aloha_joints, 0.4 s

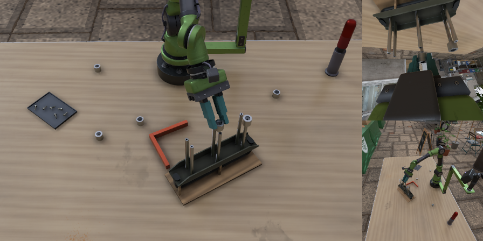R joints -16 1 -9 117 21 34 126, 434 105 228, 54 30 -79, -50 87 -1, 23. Camera 1025 34 956, -63 -2 -78, -1 100 -2
[-0.279, 0.026, -0.158, 2.047, 0.370, 0.586, 2.205, 0.25]

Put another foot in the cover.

[-0.278, 0.067, -0.152, 2.040, 0.419, 0.550, 2.179, 0.14]
